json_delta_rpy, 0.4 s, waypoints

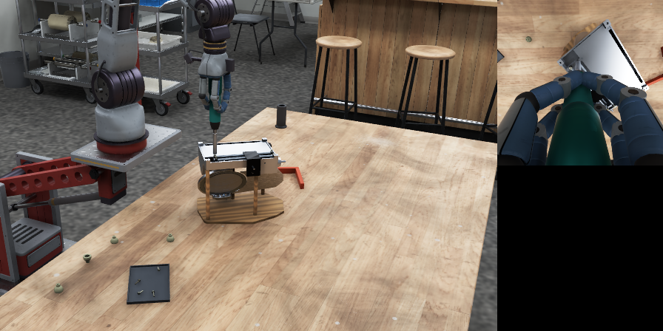R 702 -132 331, 0 3 -100, 0 100 3, 0, tips 21 -4 144, 18 7 145, -18 3 145, -18 -8 145. Base. Camera 1390 -1491 825, -36 84 -40, 91 41 2

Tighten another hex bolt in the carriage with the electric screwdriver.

{"arm": {"position": {"x": 1.6, "y": -0.8, "z": 16.2}, "thumb": {"thumb_x": -2.5, "thumb_y": 17.2, "thumb_z": -10.6}, "index": {"index_x": 0.0, "index_y": -30.8, "index_z": -20.9}, "middle": {"middle_x": 0.0, "middle_y": -29.0, "middle_z": -21.2}, "ring": {"ring_x": 0.0, "ring_y": 31.3, "ring_z": -20.4}}, "base": {"forward": 0.0, "left": 0.2, "turn_left": 0.0}}
